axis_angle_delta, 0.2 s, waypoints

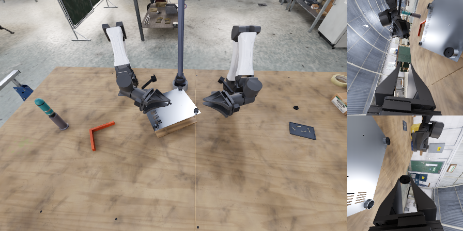R 313 -40 192, 30 91 -29, -7 32 94, 26. L 303 131 196, 35 -94 -7, 0 8 -100, 22. Camera 806 51 719, -62 -8 -78, -8 100 -4

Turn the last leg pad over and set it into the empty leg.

right position: 0.9 -0.5 -0.3; rotation: -0.95 -0.28 -0.14 7.5; gripper: 2.3
left position: 1.1 2.5 -0.6; rotation: 0.33 -0.02 0.94 7.5
